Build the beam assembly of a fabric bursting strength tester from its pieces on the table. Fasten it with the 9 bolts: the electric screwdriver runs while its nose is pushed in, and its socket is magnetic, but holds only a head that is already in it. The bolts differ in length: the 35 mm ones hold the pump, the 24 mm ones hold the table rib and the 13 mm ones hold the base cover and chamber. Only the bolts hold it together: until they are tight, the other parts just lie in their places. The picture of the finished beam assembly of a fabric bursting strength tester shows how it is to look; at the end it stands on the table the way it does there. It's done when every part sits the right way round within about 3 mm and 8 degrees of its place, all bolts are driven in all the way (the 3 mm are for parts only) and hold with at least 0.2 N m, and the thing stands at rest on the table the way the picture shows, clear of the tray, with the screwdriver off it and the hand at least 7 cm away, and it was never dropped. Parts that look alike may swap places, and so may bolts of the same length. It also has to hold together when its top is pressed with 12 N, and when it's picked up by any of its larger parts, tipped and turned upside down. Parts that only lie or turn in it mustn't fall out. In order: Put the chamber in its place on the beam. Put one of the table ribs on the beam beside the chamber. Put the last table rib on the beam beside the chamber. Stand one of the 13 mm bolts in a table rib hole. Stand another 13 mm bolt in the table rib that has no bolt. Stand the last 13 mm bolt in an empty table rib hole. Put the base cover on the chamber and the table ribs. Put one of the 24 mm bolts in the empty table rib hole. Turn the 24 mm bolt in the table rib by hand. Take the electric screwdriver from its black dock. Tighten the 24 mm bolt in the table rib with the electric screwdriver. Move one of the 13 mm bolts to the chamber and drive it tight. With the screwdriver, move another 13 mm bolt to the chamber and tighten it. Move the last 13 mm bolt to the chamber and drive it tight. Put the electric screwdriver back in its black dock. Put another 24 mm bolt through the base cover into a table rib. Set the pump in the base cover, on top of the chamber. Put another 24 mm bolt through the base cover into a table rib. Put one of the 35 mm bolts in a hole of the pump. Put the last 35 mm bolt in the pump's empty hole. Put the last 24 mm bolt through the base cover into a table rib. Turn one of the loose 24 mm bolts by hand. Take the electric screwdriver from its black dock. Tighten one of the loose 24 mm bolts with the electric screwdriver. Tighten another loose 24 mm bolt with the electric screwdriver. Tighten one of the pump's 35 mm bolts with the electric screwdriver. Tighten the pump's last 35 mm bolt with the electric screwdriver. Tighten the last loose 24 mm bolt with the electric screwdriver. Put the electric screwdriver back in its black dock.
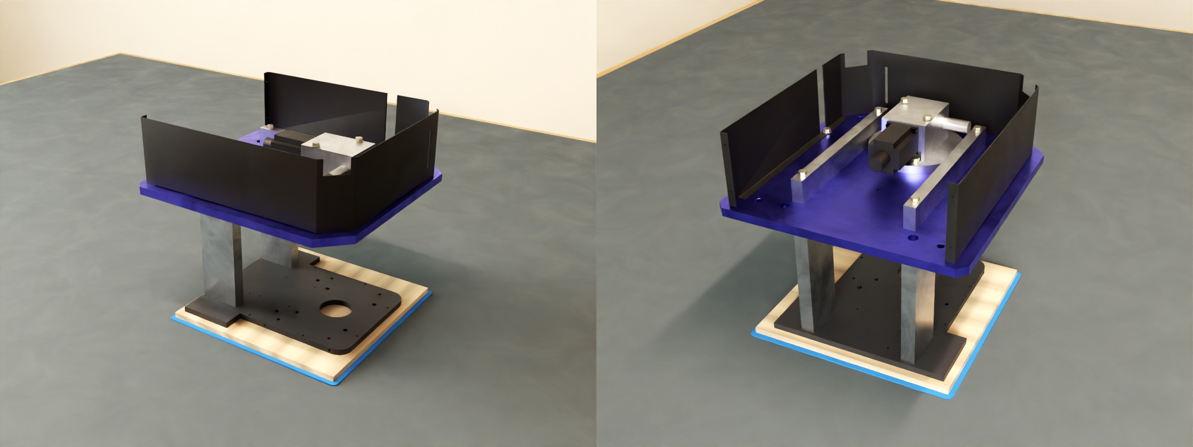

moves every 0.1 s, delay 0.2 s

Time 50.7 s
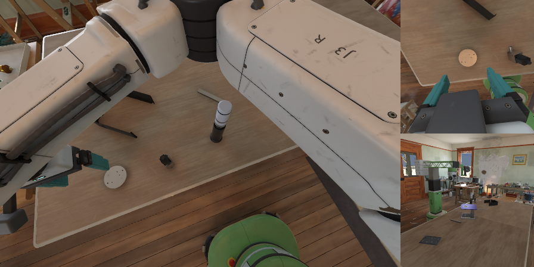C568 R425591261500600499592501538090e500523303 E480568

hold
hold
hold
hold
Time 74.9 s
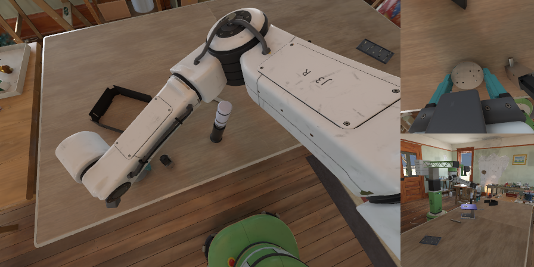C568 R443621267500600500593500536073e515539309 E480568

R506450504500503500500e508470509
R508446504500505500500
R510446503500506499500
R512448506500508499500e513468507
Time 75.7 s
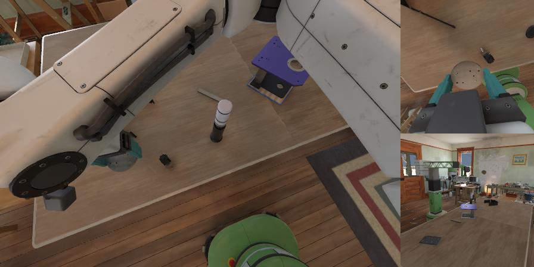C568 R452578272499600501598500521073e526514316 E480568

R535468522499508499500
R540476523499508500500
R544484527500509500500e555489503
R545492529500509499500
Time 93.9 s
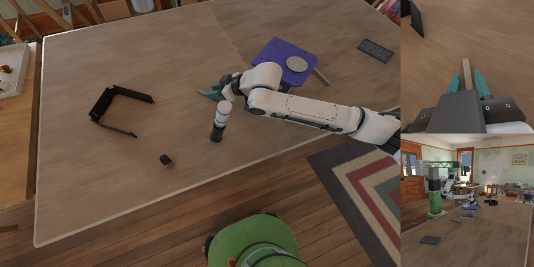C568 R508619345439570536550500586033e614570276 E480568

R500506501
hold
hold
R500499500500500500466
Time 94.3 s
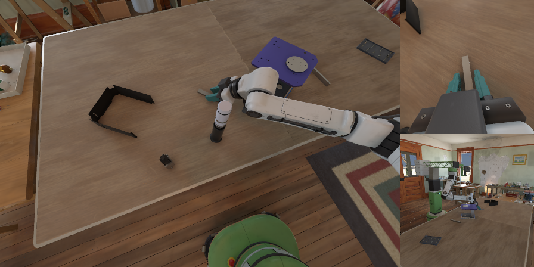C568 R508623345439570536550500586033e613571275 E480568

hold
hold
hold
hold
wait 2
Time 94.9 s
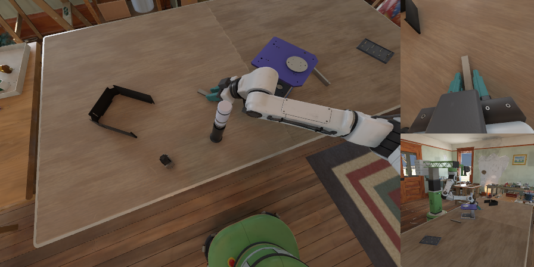C568 R508623345439570536550500586017e613571275 E480568

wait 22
R500499500
R500494500
R500489500498501500500
R500487501492503499500
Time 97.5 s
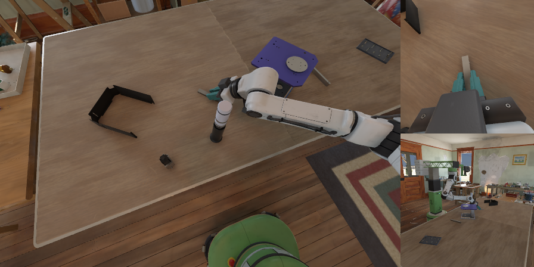C568 R508623345439570536550500586017e614571275 E480568

R500487501485505498500
R501489501479507497500e496468531
R501491502475509496500
R501492502474510495500
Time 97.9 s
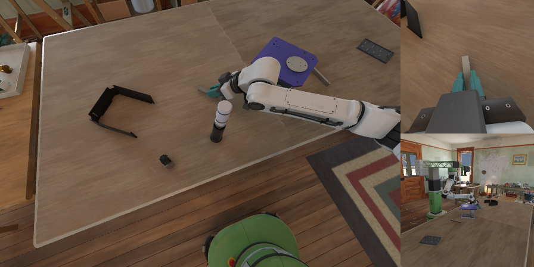C568 R508618346442576528555512583017e613562284 E480568

R501491502474511494500
R501491502475511493500
R501491501475511492500
R501491500476512491500e477479524
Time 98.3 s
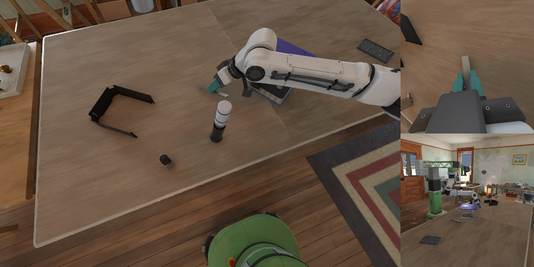C568 R509614347451587505569535564017e606550297 E480568

R501491500476512490500
R502491500477512489500
R502492500477512488500
R502492499478511487500e470486519
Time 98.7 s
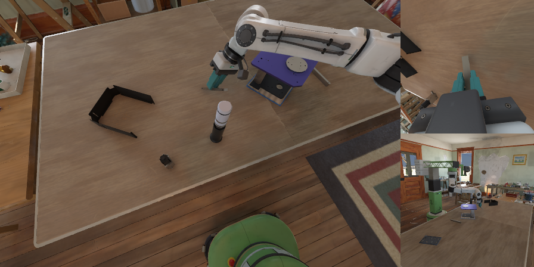C568 R509611347462590480583543535017e596543306 E480568

R502491498478511486500
R502491498479511485500
R501492499479511484500
R502493499480510483500
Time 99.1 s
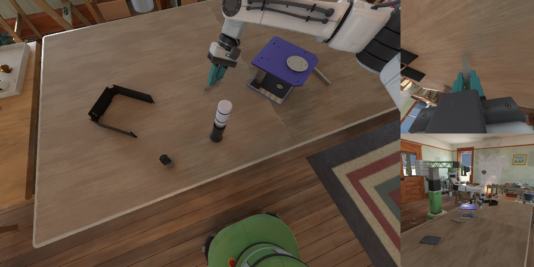C568 R510607347474586456594532507017e583537313 E480568

R502496499481509484500e459497509
R502503498485507487500
R501510498490505490500
R501512498495502494500
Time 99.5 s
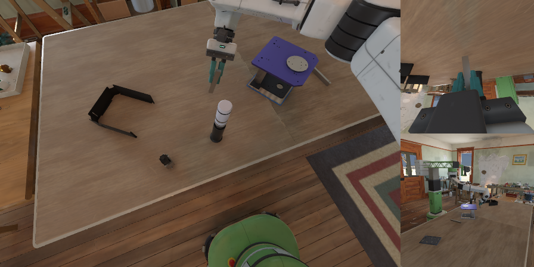C568 R511606346486573434599506486017e566537317 E480568

R501509500
R501506500500500500500
R500504500
hold
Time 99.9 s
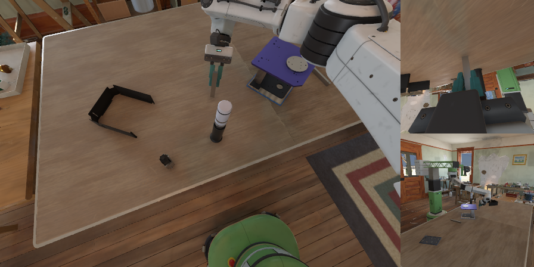C568 R511610346488571431599500484017e561540317 E480568

R500500500
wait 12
R500500499
R500501499
R501501499
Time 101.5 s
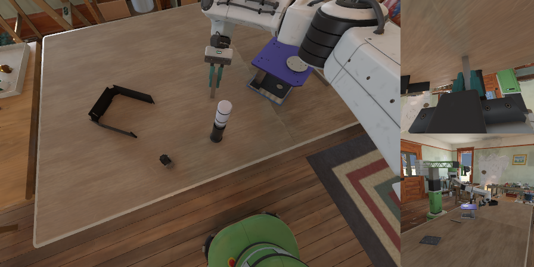C568 R511611346488571431599500483017e561541317 E480568

R501501500
hold
hold
hold
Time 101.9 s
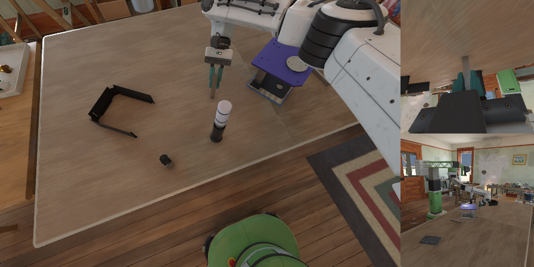C568 R511612346488571430599501483017e561541317 E480568

hold
R500501500500500500517
hold
hold
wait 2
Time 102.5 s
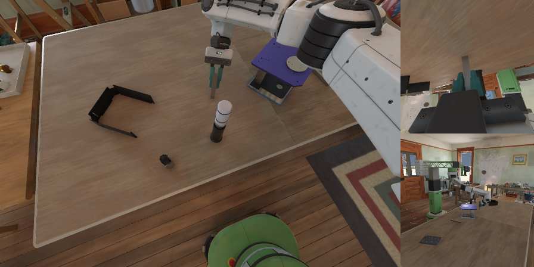C568 R511612346488571430599501483017e560541317 E480568

hold
hold
hold
hold
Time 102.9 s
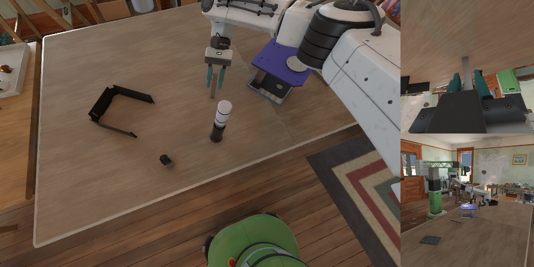C568 R511612346488571430599501483034e560541317 E480568

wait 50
R500499500501499500500
R501499501502496500500
R501499501504492501500
R499499500506488502500
R499499500508484502500e500491502
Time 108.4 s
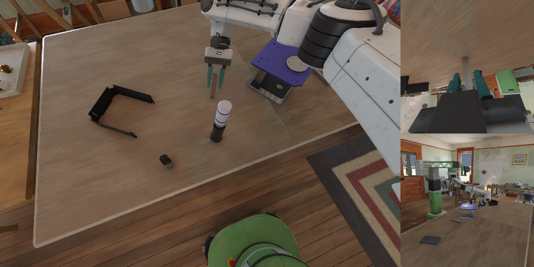C568 R511612346491572432599501487034e560541317 E480568

R498499500509480502500
R498498500509478502500
R499498500507477501500
R499499499506477500500
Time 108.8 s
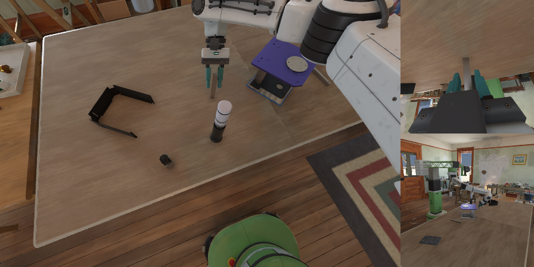C568 R510611346507581442598505518034e560537318 E480568

R498499499505477499500e491492502
R498499499504476499500
R498499499503476498500
R499499499502477497500
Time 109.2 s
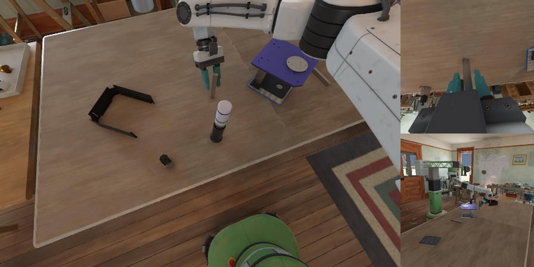C568 R510611345526585454586501551034e557534319 E480568

R499499499500476496500e484493501
R499500498499476495500e480486501
R498500498498477495500
R499499498498477494500e481493500
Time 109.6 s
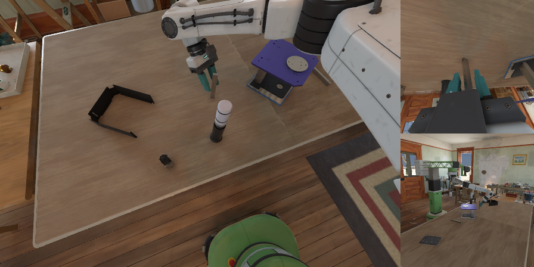C568 R509611345542584465566498575034e550531319 E480568

R500501497496478493500
R500500498496479493500e478490499
R501500498495481492500
R501499498496484493500e483495498
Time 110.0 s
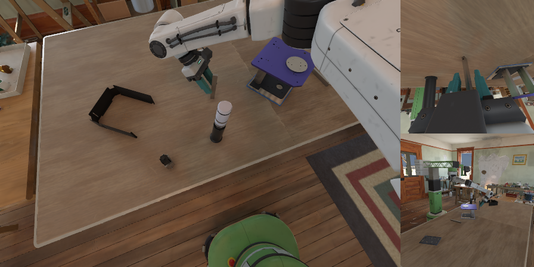C568 R509612344559578479538497593034e542529319 E480568

R501500498496490495500
R501499500498494497500
hold
hold
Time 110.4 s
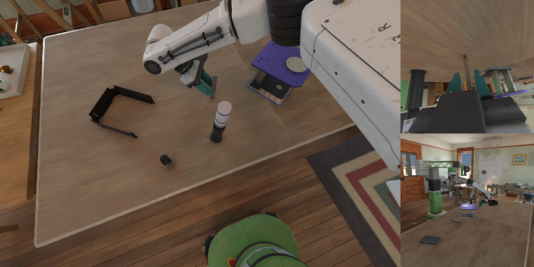C568 R510612343569571487518500598034e537528318 E480568

R500499500
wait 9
R500500499500500500466
hold
hold
hold
hold
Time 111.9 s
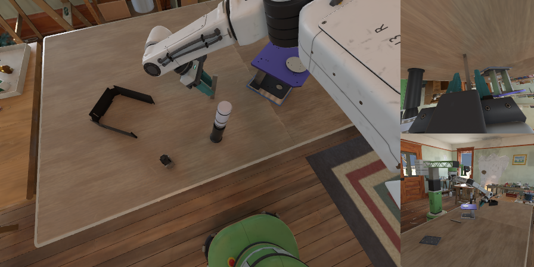C568 R510612343570571488517500599034e537528318 E480568

hold
hold
hold
hold
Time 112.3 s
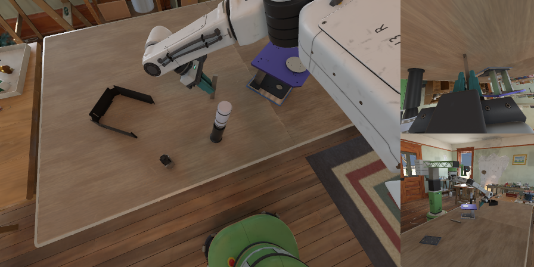C568 R510612343570571488517500599008e537528318 E480568

hold
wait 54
R500496500
R499490500
R500481501502502500500
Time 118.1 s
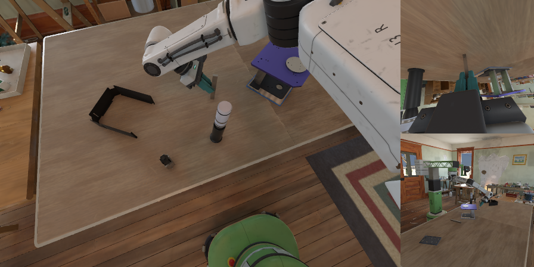C568 R510612343570571488517500599008e537528318 E480568

R502474502505506499500e505478502
R505471503509512498500e501469501
R507471503513517498500
R509473504516521498500e507474500
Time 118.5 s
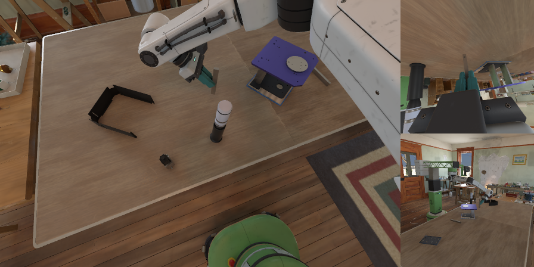C568 R510602344569571487525492596008e538519319 E480568

R511478504517522497500
R512477506517522496500
R515479507517522496500
R517484508517522495500
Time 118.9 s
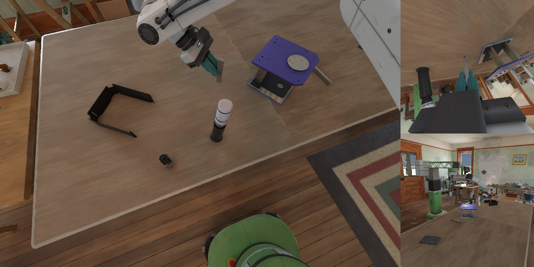C568 R516589347567572483556466576008e542508319 E480568

R518484508517522495500e510484499
R520485509517522495500
R520486509517522495500
R522489508516523495500
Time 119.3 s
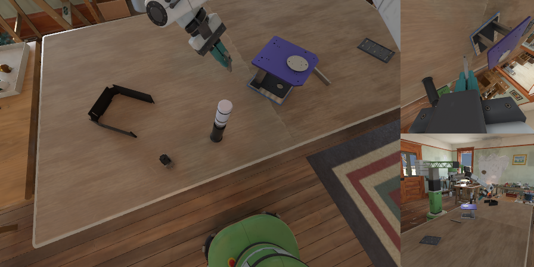C568 R523584350566572480571448547008e547503318 E480568

R523490509516522495500
R525493509516522494500
R524495508516522493500
R524495507516522493500
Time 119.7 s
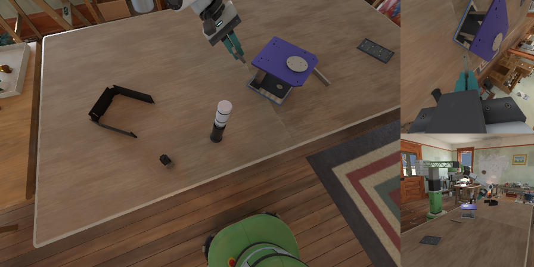C568 R534580354564572475575434502008e553499318 E480568

R523495505517522493500
R523496505516522493500
R523497506516522493500
R523498507516522493500
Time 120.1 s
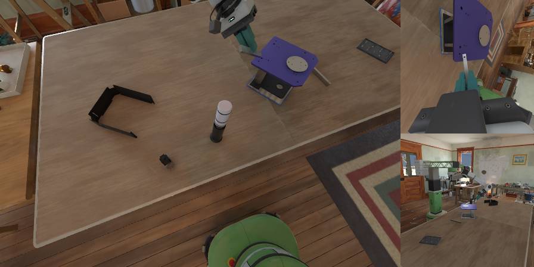C568 R544579357563572471562431463008e558497317 E480568

R523498507516522492500e506496499
R524500507515522492500
R524501508515522492500
R524502508515522491500
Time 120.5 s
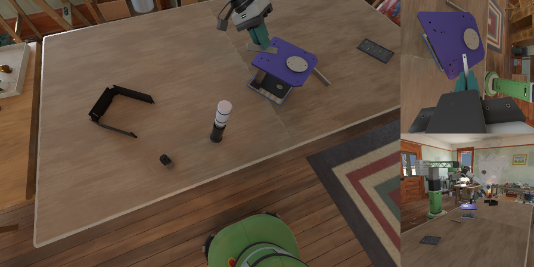C568 R553579360561572468540437434008e561496317 E480568

R523501507515522491500e510507500
R522501506515522491500e516511500
R522500505515522490500
R522500505514522490500
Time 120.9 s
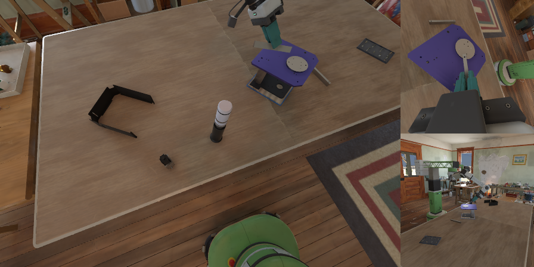C568 R564579363559572463501453412008e566498317 E480568

R522501505514522490500
R522502506515522489500
R521503506515522489500
R521503506514521489500
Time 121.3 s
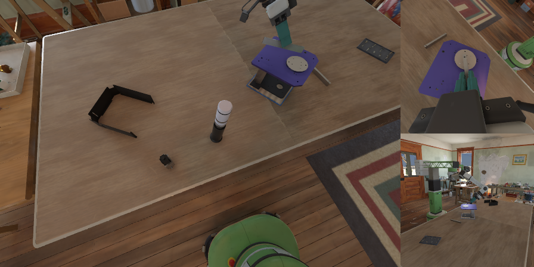C568 R573580365557571459469473409008e569501317 E480568

R523504506513520490500
R522507507510516492500e499512502
R522512507506510494500
R515514506503505497500
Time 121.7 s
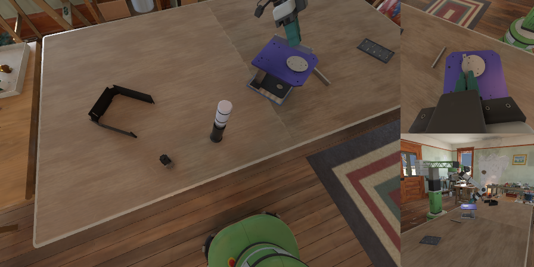C568 R582582368555571456441495419008e570505318 E480568

R508511503
R501507501e503509500
R499505500
R500503500
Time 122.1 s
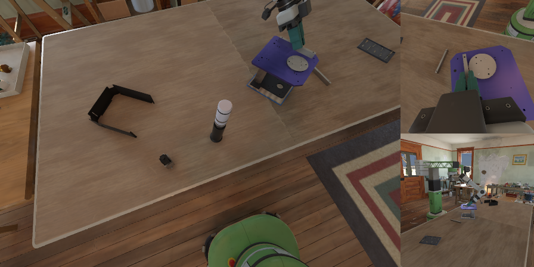C568 R586587370555571455438499422008e570511318 E480568

hold
hold
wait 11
R500500500
R500501500
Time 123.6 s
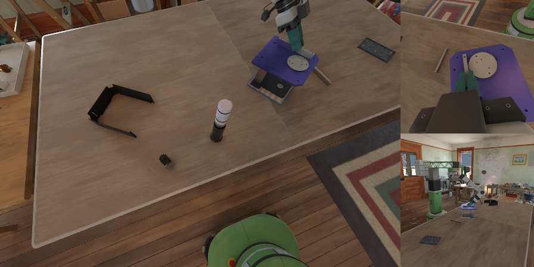C568 R586587370555571455438499422008e570512318 E480568

R500502500
R500502500
hold
R499501499
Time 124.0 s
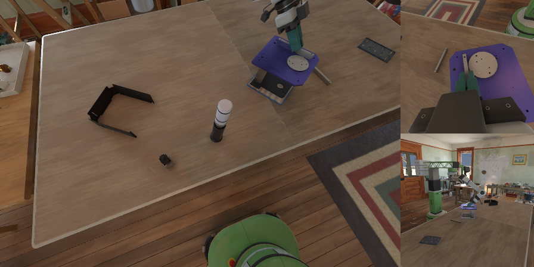C568 R586589370555571455438499422008e570513318 E480568

R499501499
R500501500
R500501500
R500502500
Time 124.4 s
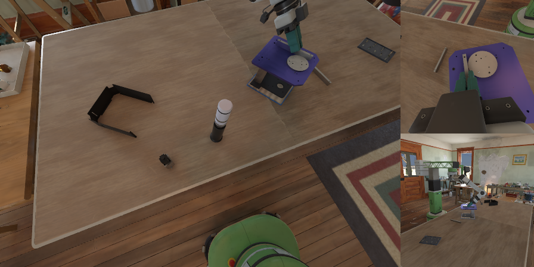C568 R586589370555571455438499422008e570513318 E480568

R500502500
R500502500
R500503500
R500499500500500500500
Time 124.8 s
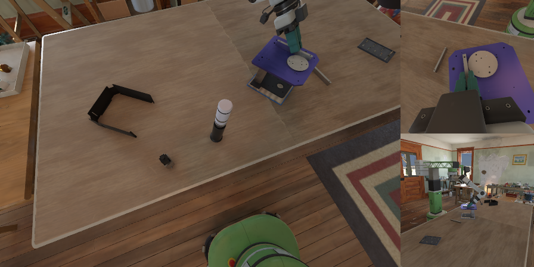C568 R586590370555570455438499422008e569514319 E480568

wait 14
R500500500501500500514
R500500500501500500513
hold
hold
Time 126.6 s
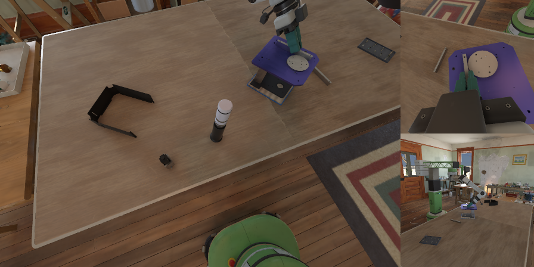C568 R586590370555570455438499422008e570513319 E480568

hold
hold
hold
hold
